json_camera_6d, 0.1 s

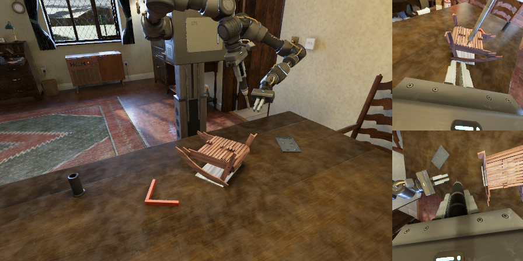R 200 -239 974, 33 78 52, -55 61 -57, 31. L 307 -108 1114, -45 78 -43, -84 -20 51, 9. Base. Camera 657, -2 -88 -47
{"right": {"position": [0.200, -0.239, 0.974], "rotation": [0.767, 0.098, -0.634, -0.548, 0.613, -0.569], "gripper": 0.031}, "left": {"position": [0.307, -0.108, 1.114], "rotation": [-0.307, -0.591, -0.746, -0.838, -0.204, 0.506], "gripper": 0.009}, "base": [0.000, 0.000, 0.000]}

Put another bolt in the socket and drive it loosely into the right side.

{"right": {"position": [0.196, -0.215, 0.941], "rotation": [0.789, 0.159, -0.593, -0.577, 0.521, -0.629], "gripper": 0.000}, "left": {"position": [0.338, -0.091, 1.127], "rotation": [-0.120, -0.384, -0.915, -0.905, -0.336, 0.260], "gripper": 0.010}, "base": [0.000, 0.000, 0.000]}
